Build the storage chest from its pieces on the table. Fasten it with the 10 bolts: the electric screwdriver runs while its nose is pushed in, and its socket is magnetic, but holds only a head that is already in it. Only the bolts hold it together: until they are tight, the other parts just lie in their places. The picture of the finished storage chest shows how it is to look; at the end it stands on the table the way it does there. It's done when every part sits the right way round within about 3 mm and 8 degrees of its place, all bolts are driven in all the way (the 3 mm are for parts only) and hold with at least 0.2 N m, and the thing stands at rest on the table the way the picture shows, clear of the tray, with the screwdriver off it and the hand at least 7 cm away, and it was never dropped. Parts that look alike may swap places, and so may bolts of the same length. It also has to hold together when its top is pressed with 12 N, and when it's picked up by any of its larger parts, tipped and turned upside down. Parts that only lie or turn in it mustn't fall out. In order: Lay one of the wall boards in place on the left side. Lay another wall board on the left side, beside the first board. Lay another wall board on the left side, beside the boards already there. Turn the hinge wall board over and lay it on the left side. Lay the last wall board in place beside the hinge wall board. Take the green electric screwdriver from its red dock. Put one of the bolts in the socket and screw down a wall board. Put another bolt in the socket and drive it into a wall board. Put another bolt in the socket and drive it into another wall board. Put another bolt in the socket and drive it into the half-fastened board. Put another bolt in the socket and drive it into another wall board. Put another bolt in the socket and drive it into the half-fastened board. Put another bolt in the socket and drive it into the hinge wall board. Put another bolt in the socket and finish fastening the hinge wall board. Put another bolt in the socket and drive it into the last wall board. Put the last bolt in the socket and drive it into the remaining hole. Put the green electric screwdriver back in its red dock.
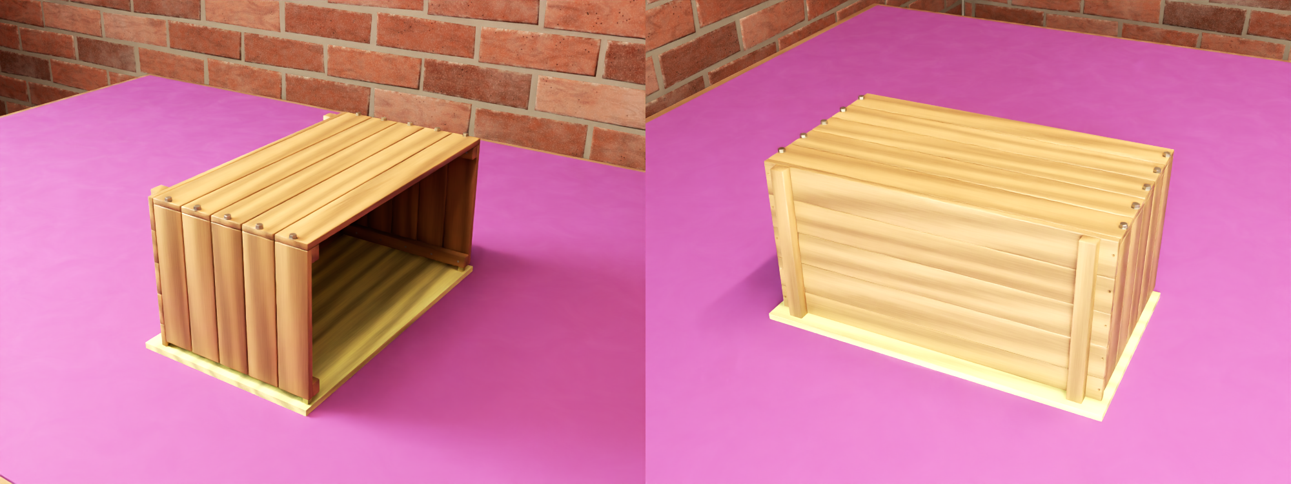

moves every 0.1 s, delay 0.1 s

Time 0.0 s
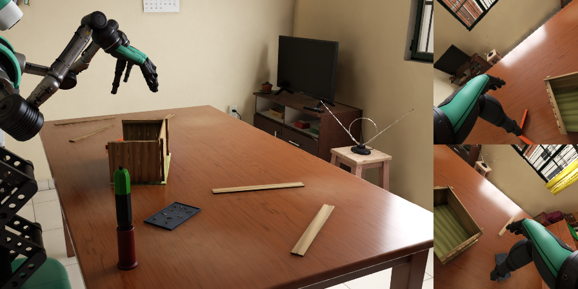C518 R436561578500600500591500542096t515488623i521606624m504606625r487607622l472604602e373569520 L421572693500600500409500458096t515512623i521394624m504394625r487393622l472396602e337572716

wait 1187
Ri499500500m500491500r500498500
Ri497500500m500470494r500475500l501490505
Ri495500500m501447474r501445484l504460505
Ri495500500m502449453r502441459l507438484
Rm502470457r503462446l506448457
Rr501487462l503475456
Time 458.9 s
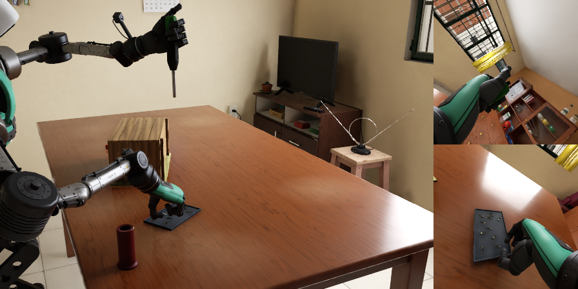C518 R465640522492599515590500544006t517529607i519557608m506543572r490541565l479539559e415584424 L471514558549474417419522446000t566405579i521455590m505465580r489464578l471452579e361536632

hold
Ll500501499
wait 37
Rt500501499
R498503502500501500500t500503498i500497498m500500499r500500499l500501499
R496507505500502499500t501505498i501496498m500500497r500500497l500500497
R495510507500503499500m500500497
R495509507500503500500m500500497r500500497l500500498
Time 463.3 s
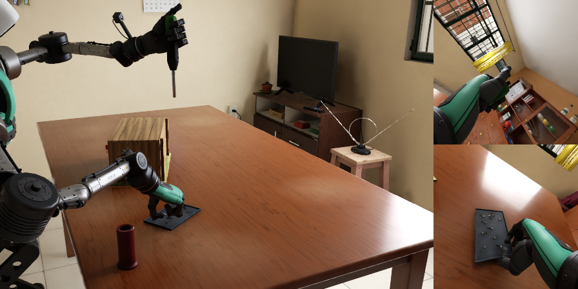C518 R464641523493599515590500543002t518532605i519555606m506543571r490541564l479540557e414586425 L471514558549474417419522446000t566405579i521455590m505465579r489464578l471452578e361536632

R496508504t500502500m500500497r500500497l501501498
R498507502m500500497l501501498
R499506501t499502501i499504502m500500503r500500503l500500502
R499505500t499501502m500500506
R500504499m500500503
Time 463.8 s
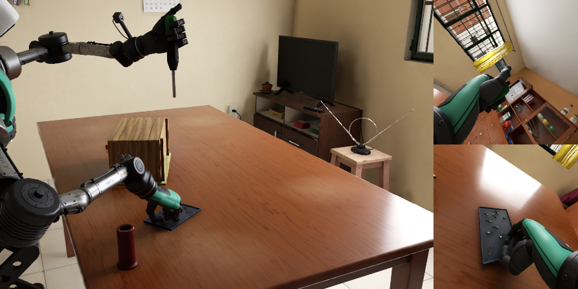C518 R463645525493599516591500541000t518535605i519554606m506543567r490541560l479540555e414589427 L471514558549474417419522446000t566405579i521455590m505465579r489464578l471452578e361536632

Rm500500502r500500502l500500502
Rm500500502r500500503l500499503
hold
Rl500500501
hold
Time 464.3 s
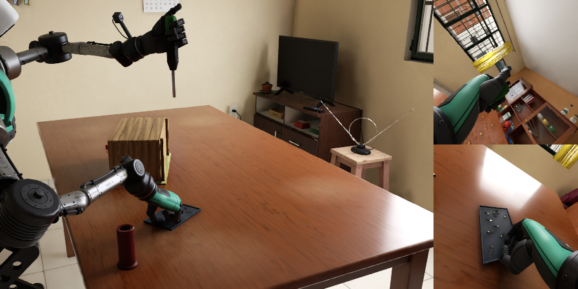C518 R463646525493599516591500541000t518536606i519557608m506543573r490541566l479539560e413589427 L471514558549474417419522446000t566405579i521455590m505465579r489464578l471452578e361536632

Rm500500501
hold
hold
Ri499501500
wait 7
Rt500502500i500498500
Rt500504500i501495500
hold
R499500500t500503500i501495500
Rt500503500
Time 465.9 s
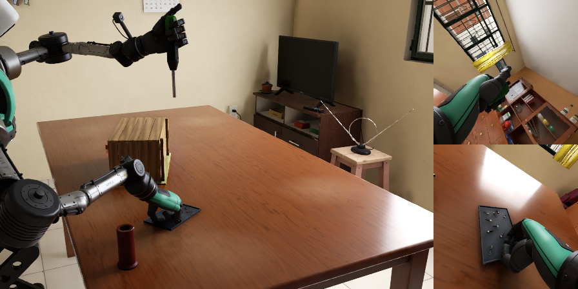C518 R463646525493599516591500541000t518540606i519554608m506543574r490541566l479539559e413589427 L471514558549474417419522446000t566405579i521455590m505465579r489464578l471452578e361536632

Rt500499500i499500500
Rt500501498i500498498m500500498r500500498l500500499
Rt501502498i501497498m500500497r500500497l500500497
Rt501503498m500500497
Rt501504498i501496498m500500497r500500497
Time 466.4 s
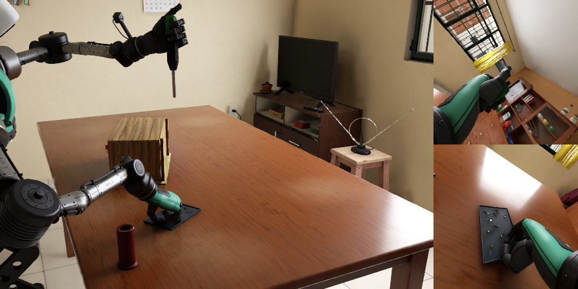C518 R463646525493599515591500541000t518540606i520553607m507543572r490541564l479539557e413589427 L471514558549474417419522446000t566405579i521455590m505465579r489464578l471452578e361536632

Rm500500497r500500497l501501498
Rm500500497l501501498
Rm500500497r500500497l501501498
Rm500500497l500500498
Rm500500497r500501497l500500498
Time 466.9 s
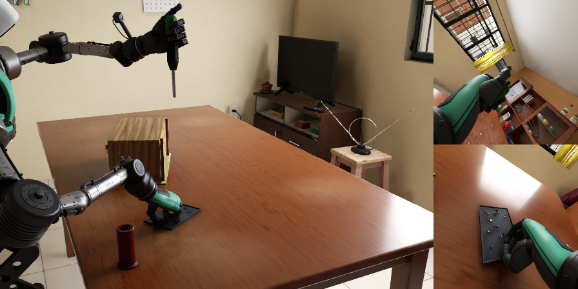C518 R463646525493599516591500541000t518540605i520553607m507543568r490541560l479540554e413589427 L471514558549474417419522446000t566405579i521455590m505465579r489464578l471452578e361536632

Rm500500497l500500498
Rr500501497
Rm500501498l500501499
Rr500501498 L499499501
Rm500501499l500501499 L498499503
R500493500m500501499r499501499 L497499504
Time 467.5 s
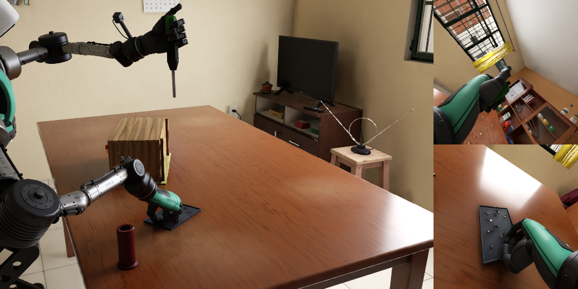C518 R463646525493599516591500541000t518540605i520553607m507544563r490542556l479541552e413589427 L471514558549474417419522446000t566405579i521455590m505465579r489464578l471452578e361536632

R499485501500500499500l500501499 L496499505
R500477503499497496500 L496499507
R501474506497494492500 L495500508
R501476509496492489500 L493499509
R500482511495490487500 L492499510501500500500
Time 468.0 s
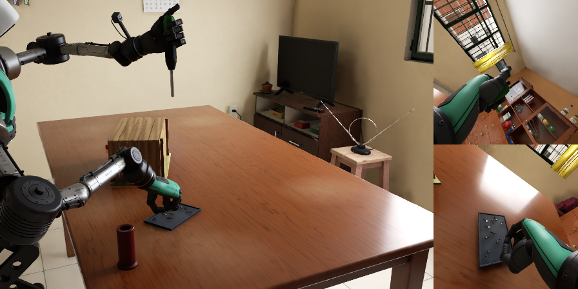C518 R463637526500599513589494546000t518540606i520553607m507545563r490543556l478542551e415588427 L469514562549474417419522446000t566405579i521455590m505465579r489464578l471452578e358537634

R500485511495489486500 L492498512
R500486512495489485500 L492499513
R501485512495489485500 L492499514
R501486511494489486500 L492499515
R501486511495489486500 L491500515
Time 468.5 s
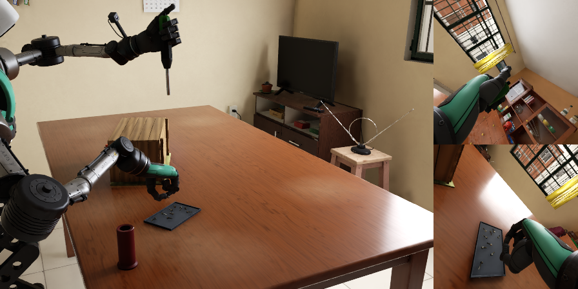C518 R465629532523597506575478563000t518540606i520553607m507545563r490543556l478542551e417588430 L465514568549474417419522446000t566405579i521455590m505465579r489464578l471452578e352539637

R501487511495489485500 L490500514
R502487510495489485500 L491502513m500500495
R502487510495489486500 L492505512
R502486510495488486500 L493508510501500500500
R501487510495488485500e505494502 L493511509
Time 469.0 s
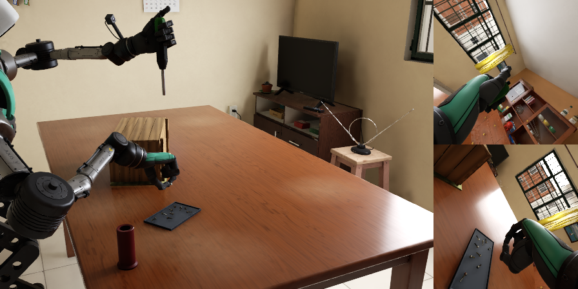C518 R467622538547588504553469578000t518540606i520553607m507545563r490543556l478542551e419588432 L461516576549474417419522446000t566405579i521455589m506466579r489464578l471452578e345543640

R502487510495489485500 L494513507r500500496
R503487510495489486500 L495513506
R503487510495489486500 L496514505
R502487510495489485500 L496515505
R501488510495489485500 L495515504
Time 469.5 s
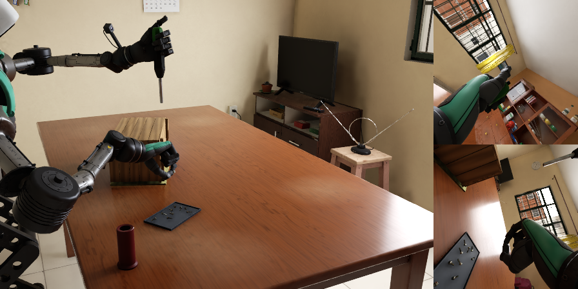C518 R469615543567574507527466590000t518540606i520553607m507545563r490543556l478542551e421585433 L459524579549474417419522446000t566405579i521455589m506466579r489464578l471452578e341548641

R501489509495489486500 L495516504
R501488508495489486500 L496516504e494504501
R501487509495489486500 L496516504
R502486509495489486500 L497515504
R503486509495489486500 L497515504501500501500
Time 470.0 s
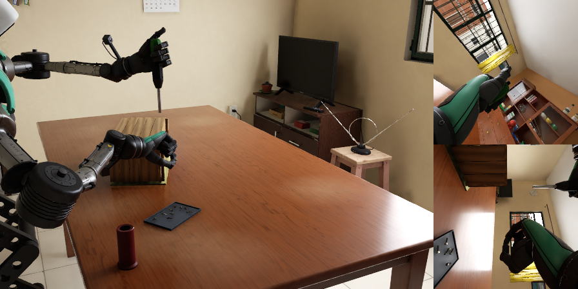C518 R470608549582555516501472596000t518540606i520553607m507545563r490543556l478542551e423583433 L457532582549474417419522446000t566405579i521455589m506466579r489464578l471452578e338552642

R504487509495489485500 L498512504
R503487510495489485500 L498511502
R503487509495488486500 L498510502
R503486508495488486500 L498508502
R503487508495489486500 L498507502
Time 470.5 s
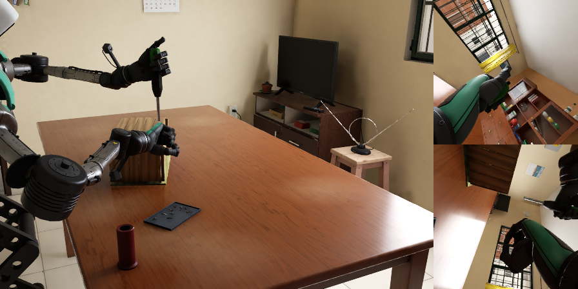C518 R472601554589535529475484595000t518540606i520553607m507545563r490543556l478542551e425580433 L456539584549475417419522446000t566405579i521455589m506466579r489464578l471452578e336555642

R503487508495489486500 L499505501
R503487507496490487500 L499503501
R503490506496492489500 L499503501
R501494504498495494500
R500497502499498498500 L500500500
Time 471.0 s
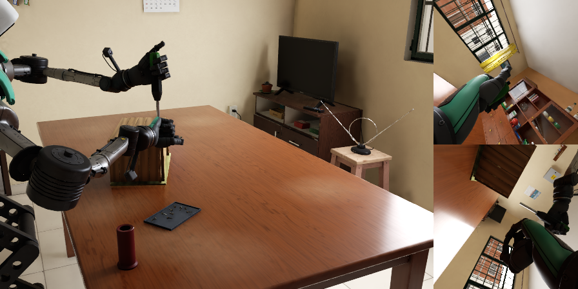C518 R474594559589518542457499591000t518540606i520553607m507545563r490543556l478542551e428575434 L455542584549475417419522446000t566405579i521455589m506466579r489464578l471452578e336556642

hold
hold
R499500499
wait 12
Rt501504499
hold
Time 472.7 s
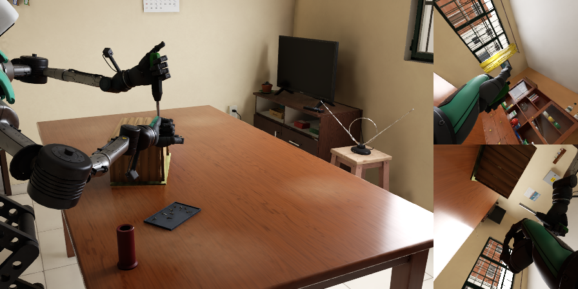C518 R474594559589517543457500590000t518540606i520553607m507545563r490543556l478542551e428574434 L455542585549475417419522446000t566405579i521455589m506466579r489464578l471452578e336556642

Ri500496498
hold
hold
hold
hold
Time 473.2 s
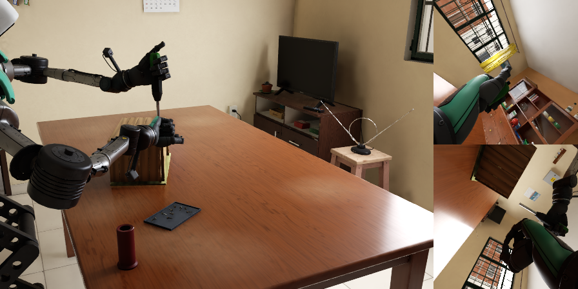C518 R474594559589517543457500590000t518540606i519553608m507545562r490543556l478542551e428574434 L455542585549475417419522446000t566405579i521455589m506466579r489464578l471452578e336556642

hold
Rt500504498
hold
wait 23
Rt499504498
hold
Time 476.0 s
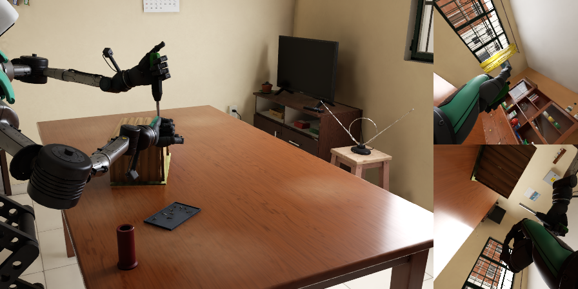C518 R474594559589517543457500590000t518540606i519553608m507545562r490543556l478542551e428574434 L455542585549475417419522446000t566405579i521455589m506466579r489464578l471452578e336556642

hold
hold
hold
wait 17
R500499500499500500500 L501497495501501500500
R500499500498500502500 L504495489501504500500
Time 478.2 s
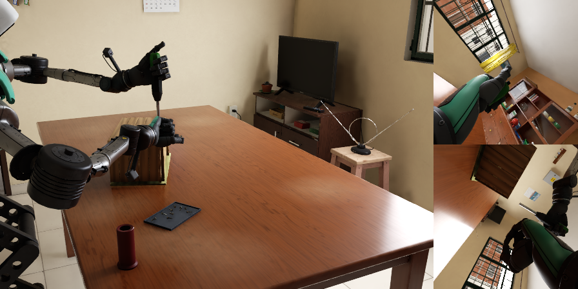C518 R474594559589517543457500590000t517540606i519553608m507545562r490543556l478542551e428574434 L455542585549475417419522446000t566405579i521455589m506466579r489464578l471452578e336556642

R500499499498500503500 L509491478500507500500
R499499499497500504500 L515488468500510501500e528495494
R499499499497500503500 L519484460500513501500i500502497
R500499499497500503500 L520482459500515501500
R501500500498500502500 L519482459499515501500e539484485
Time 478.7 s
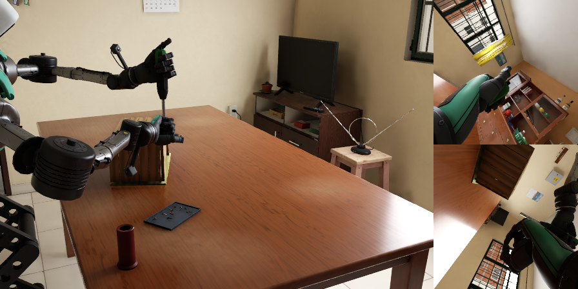C518 R474594559588523542457502590000t517540606i519553608m507545562r490543556l478542551e430570434 L461538572537474411412521458000t566405579i521455589m506466579r489464578l471452578e347554639

R500500500 L518483459500514501500m500499495
L518486458500514501500
L517488457500514501500
L513498466500511501500
L506511481e516498487
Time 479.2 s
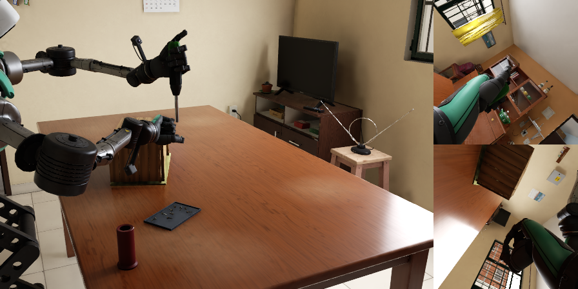C518 R474594559587526541457503590000t517540606i519553608m507545562r490543556l478542551e431569435 L470531550512472405404520482000t566405579i521456589m506466579r489465578l471452578e367546629

L501518495500501500500
L499515501500500500500
L499509501
hold
R500498499 L500500498
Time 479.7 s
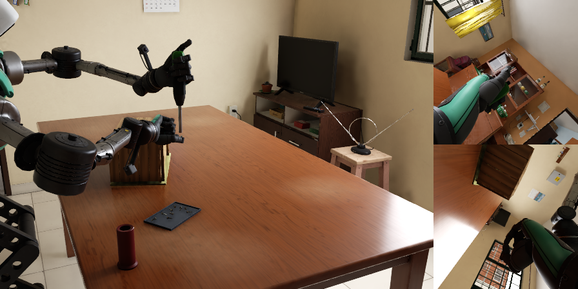C518 R474594559587526541457503590000t517540606i519553608m507545562r490543556l478542551e431568435 L471537545507472404403519487000t566405579i521456589m506466579r489465578l471452578e371547626

R499499499 L499499499
R499500500
R499499500
hold
R500500500
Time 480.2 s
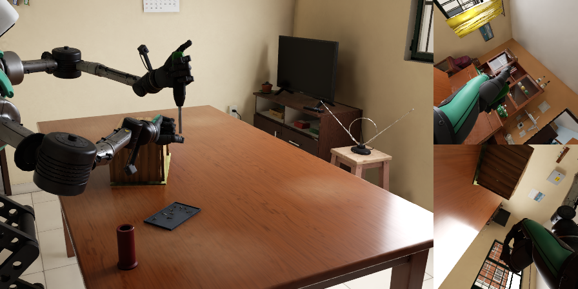C518 R474594559587526541457502590000t517540606i519553608m507545562r490543556l478542551e431568435 L471537545507472404403519487000t566405579i521456589m506466579r489465578l471452578e371548626

R500499500
R499499500
hold
hold
R500500500
hold
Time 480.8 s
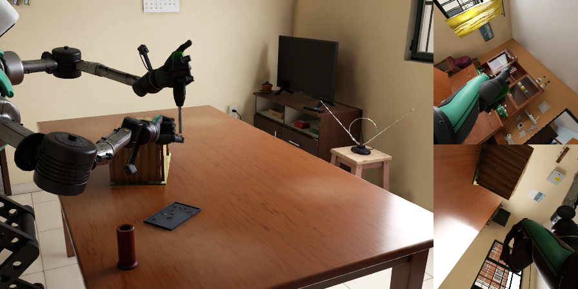C518 R474594559587526541457502590000t517540606i519553608m507545562r490543556l478542551e431568435 L471537545507472404403519487000t566405579i521456589m506466579r489465578l471452578e371548626

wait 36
L500500499
L501502500
L502503500
R499498500
hold
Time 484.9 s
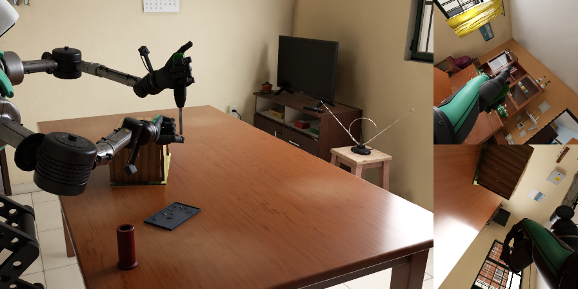C518 R474594559587526541457502590000t517540606i519553608m507545562r490543556l478542551e431568435 L472538545507472404403519487000t566405579i521456589m506466579r489465578l471452578e372548625

R499499499
hold
hold
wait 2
Rt501503498
hold
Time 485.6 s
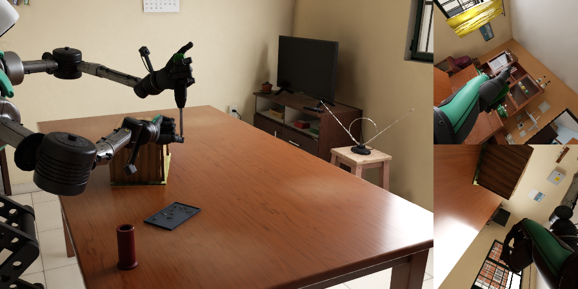C518 R474594559587526541457502590000t517540606i519553608m507545562r490543556l478542551e431568434 L472538545507472404403519487000t566405579i521456589m506466579r489465578l471452578e372548625

hold
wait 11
Rt500504498
hold
Ri501496497
hold
